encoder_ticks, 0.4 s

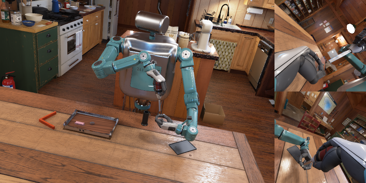R joints 78 8 -65 111 50 -80 43, 422 114 319, 5 16 -99, 64 75 16, 26, tips 16 26 124, 24 66 125, 6 66 124. L joints 35 20 -18 53 121 -98 0, 424 130 174, -70 -68 21, -68 73 11, 0, tips 18 -39 106, 20 -51 108, 7 -45 62. Torso joints 319. Base. Camera 1664 115 911, -89 -9 -44, -16 98 12
2938,2144,1312,3307,2621,1133,2532,26,16,26,124,24,66,125,6,66,124,2442,2273,1840,2646,3422,933,2045,0,18,-39,106,20,-51,108,7,-45,62,319,0,0,2048

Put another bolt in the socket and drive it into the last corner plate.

2940,2144,1312,3307,2622,1132,2533,11,18,59,111,21,52,120,6,51,117,2440,2274,1841,2654,3423,935,2050,0,20,-43,104,20,-47,105,7,-45,62,319,0,0,2048
